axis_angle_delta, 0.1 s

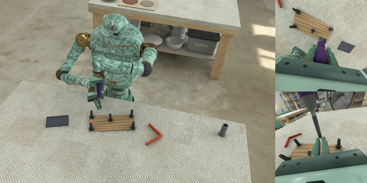R 498 1 133, 80 56 -23, 57 -82 0, 7. L 509 7 297, 0 1 -100, 51 -86 -1, 35. Base. Camera 1794 445 1441, -76 -12 -65, -21 98 7

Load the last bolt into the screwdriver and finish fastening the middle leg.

right position: -0.4 -0.2 -0.1; gripper: 0.9
left position: 0.0 0.0 0.1; gripper: 2.5
base: 0.0 0.0 0.0
